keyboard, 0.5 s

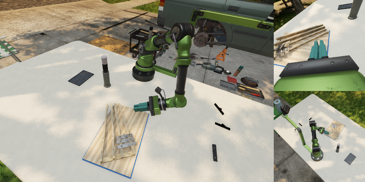R 40 518 405, -94 35 3, 4 3 100, 6. Camera 562, 6 69 72, 100 -8 0

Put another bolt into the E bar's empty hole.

> a6 r18 s11 k25 e12 l6 x6
